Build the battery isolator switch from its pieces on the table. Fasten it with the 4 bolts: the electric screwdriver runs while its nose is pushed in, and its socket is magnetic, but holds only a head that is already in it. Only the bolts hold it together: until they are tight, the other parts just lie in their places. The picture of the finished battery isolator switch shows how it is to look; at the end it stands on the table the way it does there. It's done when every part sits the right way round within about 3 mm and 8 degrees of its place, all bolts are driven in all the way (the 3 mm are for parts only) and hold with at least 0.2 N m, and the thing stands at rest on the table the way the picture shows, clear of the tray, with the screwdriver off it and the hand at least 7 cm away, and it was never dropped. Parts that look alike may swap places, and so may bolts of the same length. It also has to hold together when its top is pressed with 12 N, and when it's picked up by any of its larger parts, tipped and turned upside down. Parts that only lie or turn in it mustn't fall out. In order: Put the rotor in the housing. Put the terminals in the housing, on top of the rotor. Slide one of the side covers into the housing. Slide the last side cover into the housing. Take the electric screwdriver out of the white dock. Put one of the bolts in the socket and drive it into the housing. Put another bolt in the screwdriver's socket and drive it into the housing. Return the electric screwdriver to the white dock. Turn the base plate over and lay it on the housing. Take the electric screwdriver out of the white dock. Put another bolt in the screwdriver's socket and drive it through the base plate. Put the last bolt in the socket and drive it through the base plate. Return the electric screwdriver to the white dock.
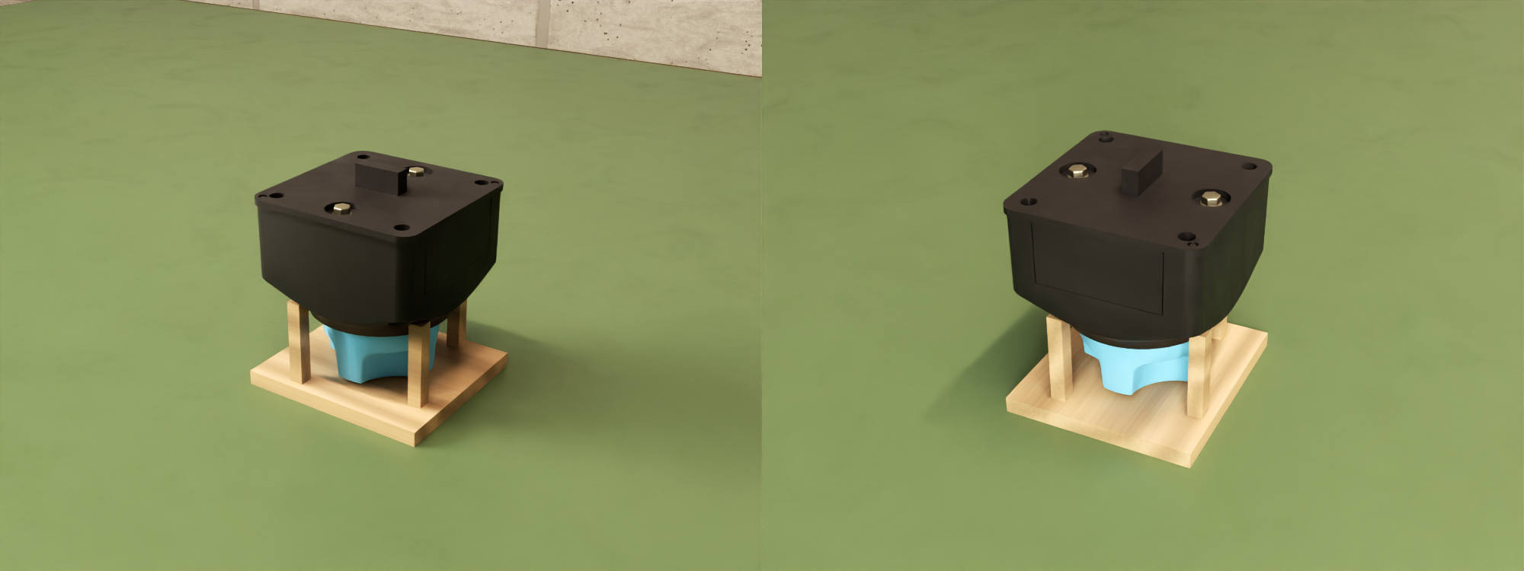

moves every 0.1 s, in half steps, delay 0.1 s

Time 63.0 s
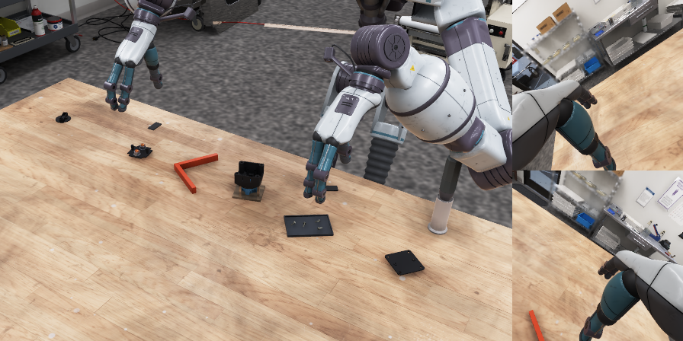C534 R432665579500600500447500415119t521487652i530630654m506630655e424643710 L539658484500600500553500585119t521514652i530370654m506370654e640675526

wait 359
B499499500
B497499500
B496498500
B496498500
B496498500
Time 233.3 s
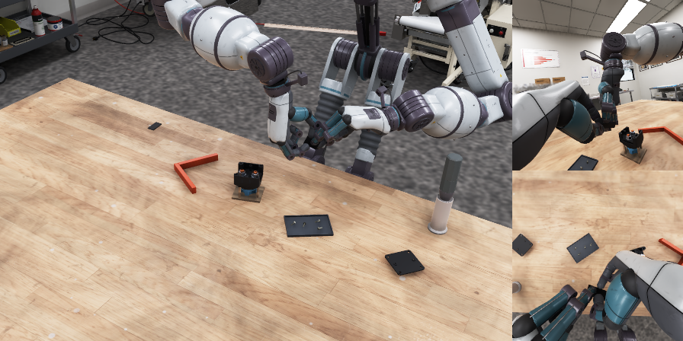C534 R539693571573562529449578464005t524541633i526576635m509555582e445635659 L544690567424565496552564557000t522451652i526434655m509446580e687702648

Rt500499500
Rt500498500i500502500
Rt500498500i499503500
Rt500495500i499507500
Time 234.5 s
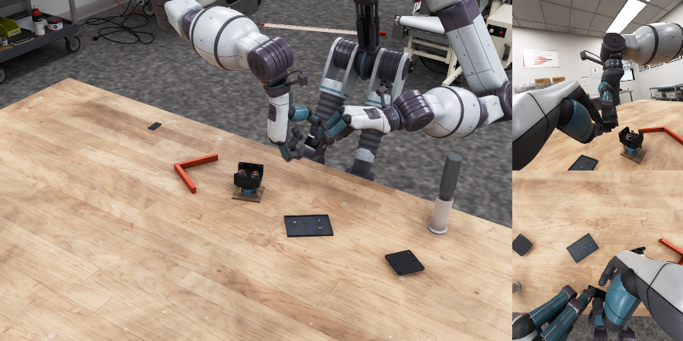C534 R539693571573562529449578464017t524533633i525584635m509554592e445635659 L544690567424565496552564557000t522451652i526434655m509444579e687702648

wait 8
R500500502
R496500504 L502498500
R492500508 L506496500
R486498516 L510492502
R481496526e479492524 L508488502500504498500
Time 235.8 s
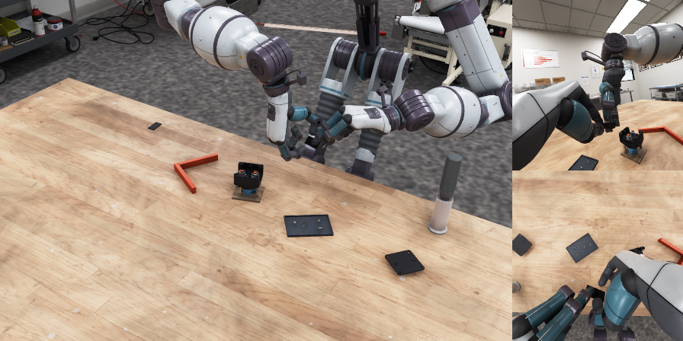C534 R539693572573562529449578464016t524533633i525584635m509554593e445635660 L545689567424565496552564557000t522451652i526434655m509444579e688702648

R469496533498498502500 L498488502502510492500
R457496535496496504500 L482492496506518484500t503485495
R443496533492492508500 L460500493507526476500
R431496529486486514500 L442506487507532470500e455470371
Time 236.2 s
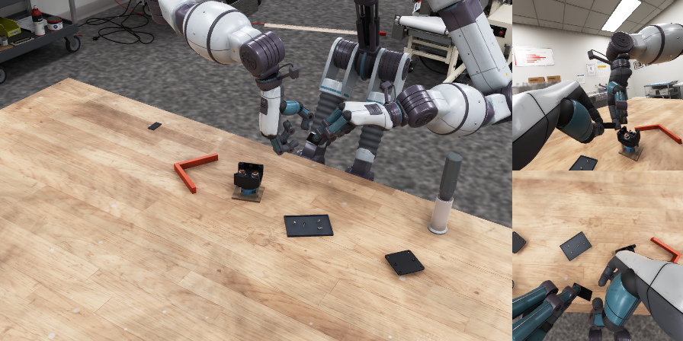C534 R533692578572563529448576462016t524533633i525584635m509554593e439633666 L545688567428569502559560554000t522451653i526434655m509444579e690698640

R421496526482480520500 L432512485509536466500e415488378
R415496526481478524500 L426514488511538466500e380506395
R413494528479478526500 L420514488511540464500e352512405
R413496528477476527500 L416516488509542462500e334506410
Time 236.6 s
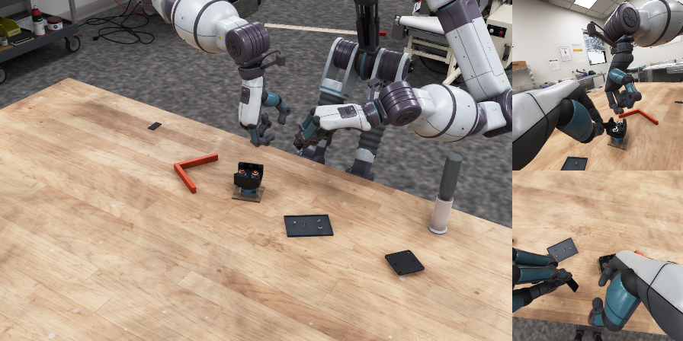C534 R516692584559575529444564447016t524533633i525584635m509554593e432628677 L532691566448582522582541540000t522451653i526434655m509444579e674696617

R409496528477476527500 L412516490509542462500t504485495e338484405
R405496528477474529500e466470575 L414518492509542462500
R401492530475474531500 L426518492507536468500
R401492530475474531500 L440522493505528474500
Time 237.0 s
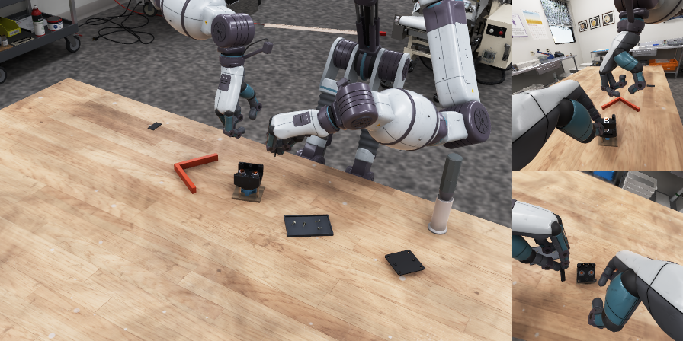C534 R499692588541588524444545431016t524533633i525584635m509554593e424622691 L518695565476589538597519518000t522451653i526434655m509444579e642693598

R403498532475474529500e472484593 L460530499506518480500
R405498530475474529500 L476530499502512488500
R413496526477478527500 L490532500
R424494522480482522500 L496526498
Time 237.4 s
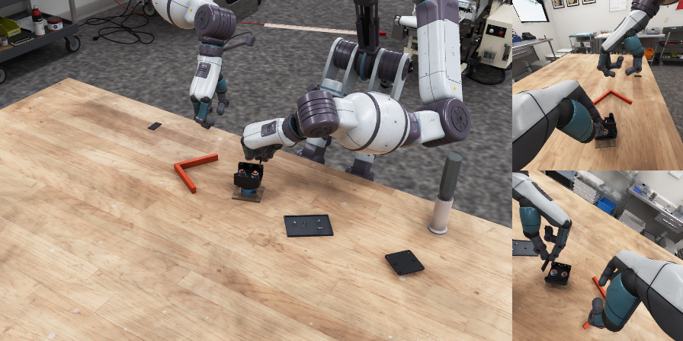C534 R475691595515598511454517413016t524533633i525584635m509554593e418619710 L507701564501589545600500499000t522451653i526434655m509444579e626688589

R444496515486486516500 L500520500500500500500
R462500511490490510500e497492540 L500514502
R478500504494494506500 L500508500
hold
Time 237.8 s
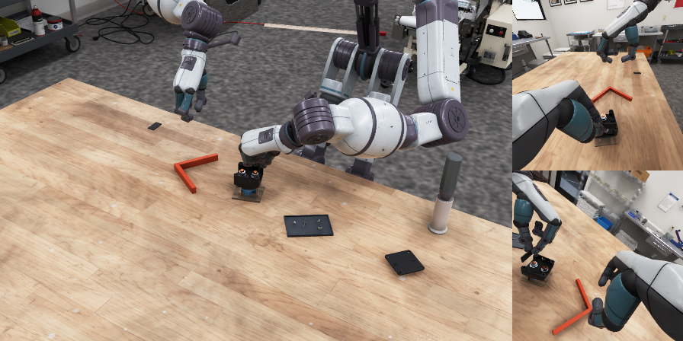C534 R462690598501600501462501407016t524533633i525584635m509554593e417618723 L507705564501589545600500498000t522451653i526434655m509444579e625688590

hold
hold
hold
hold
hold
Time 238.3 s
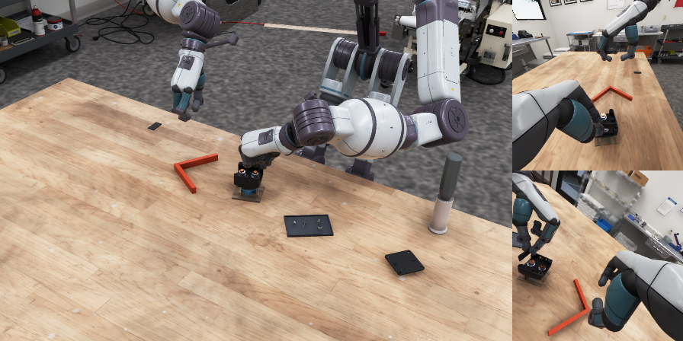C534 R461690598500600500463500407016t524533633i525584635m509554593e417617724 L507705564501589545600500498000t522451653i526434655m509444579e625688590

hold
hold
Lt504485495
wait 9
Li501514495
hold
Lt505485495
hold
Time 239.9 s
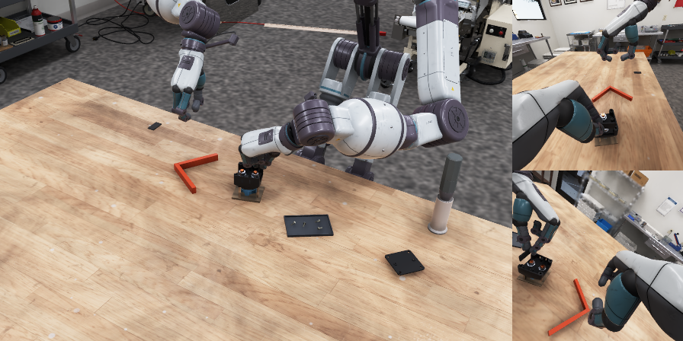C534 R461690598500600500463500407016t524533633i525584635m509554593e417617724 L507705564501589545600500498000t522451653i525434655m509444579e625688590

hold
hold
hold
hold
hold
hold
hold
hold
hold
hold
Lt504485495
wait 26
L500502500500498500500
L500504500500496500500
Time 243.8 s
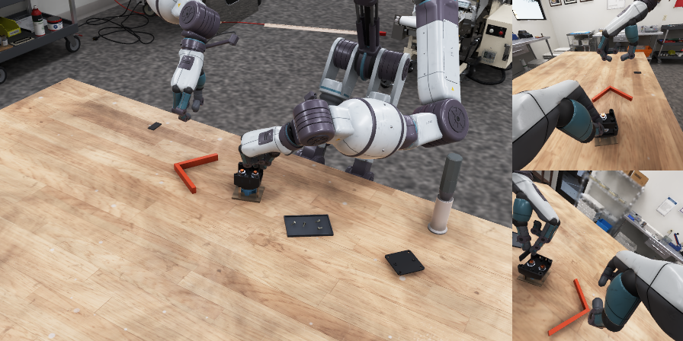C534 R461690598500600500463500407016t524533633i525584635m509554593e417617724 L507705564501589545600500498000t522451653i525434655m509444579e625688590

L502506500498494498500
L502510500498492498500
L502512500498492498500
L502510500500494500500
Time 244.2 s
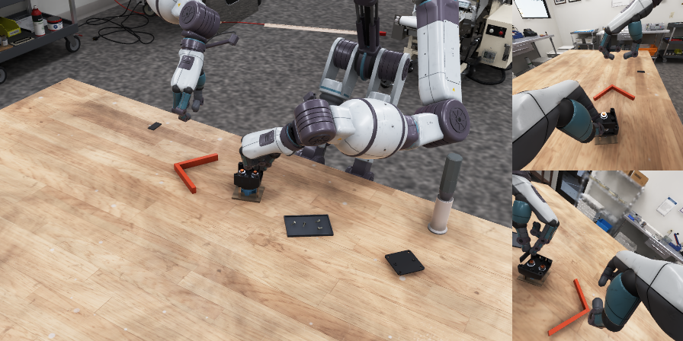C534 R461690598500600500463500407016t524533633i525584635m509554593e417617724 L507707564500590544600499503000t522451653i525434655m509444579e627689591

L502506500500496500500
hold
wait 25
Lt503485494
hold
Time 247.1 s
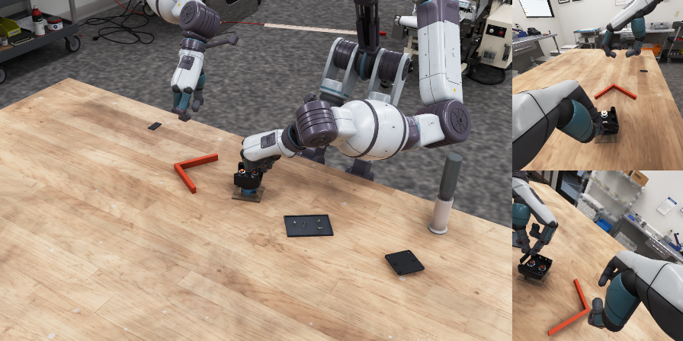C534 R461690598500600500463500407016t524533633i525584635m509554593e417617724 L507708564499590544600499505000t522451653i525434655m509444579e628690592

hold
Lt504485495
hold
hold
hold
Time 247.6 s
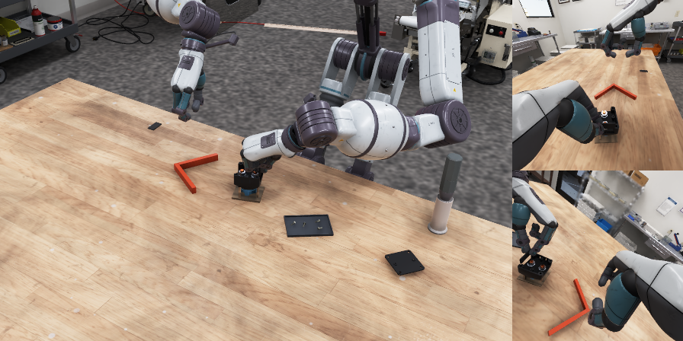C534 R461690598500600500463500407016t524533633i525584635m509554593e417617724 L507708564499590544600499505000t521451653i525434655m509444579e628690592

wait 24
L500500500500502502500
L500500502504506504500
L500502502504506504500
L498502500
hold
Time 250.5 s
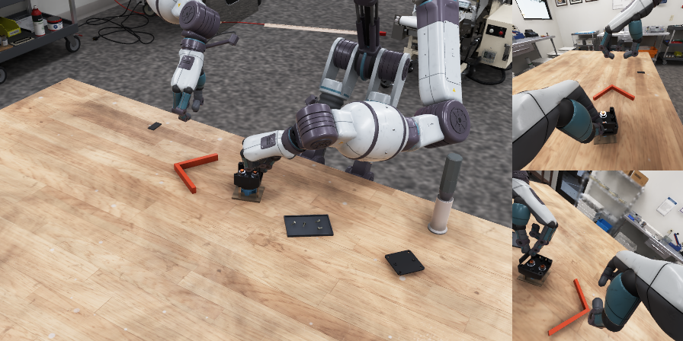C534 R461690598500600500463500407016t524533633i525584635m509554593e417617724 L507708564499589545600500503000t521451653i525434655m509444579e627690592

hold
L502500500
L504502502
L502502502502500500500
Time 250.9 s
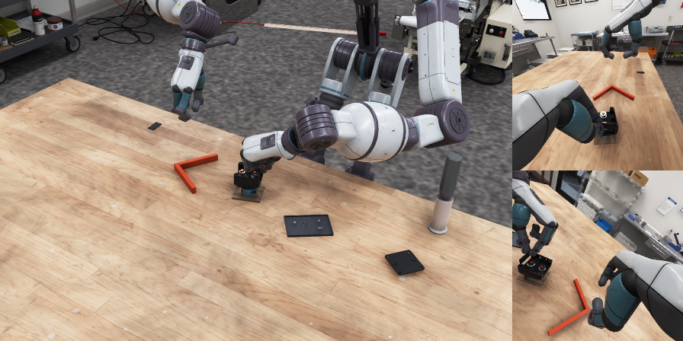C534 R461690598500600500463500407016t524533633i525584635m509554593e417617724 L507708564499589545600501502000t521451653i525434655m509444579e627690592

L500502502
L498502502
L498502502502502500500
L498502500
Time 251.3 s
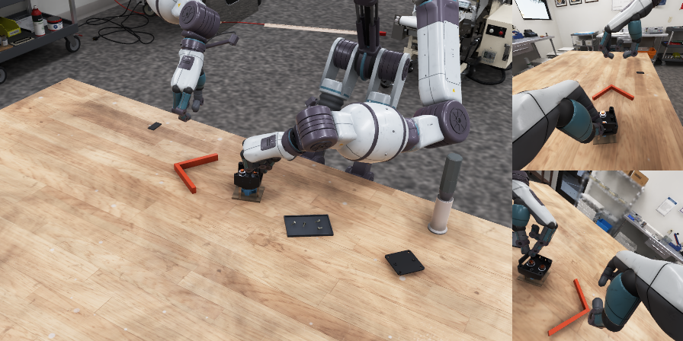C534 R461690598500600500463500407016t524533633i525584635m509554593e417617724 L507709565499589546600501502000t521451653i525434655m509444579e627690593

L500502498504500500500
L502502498
L502502498504500500500
hold
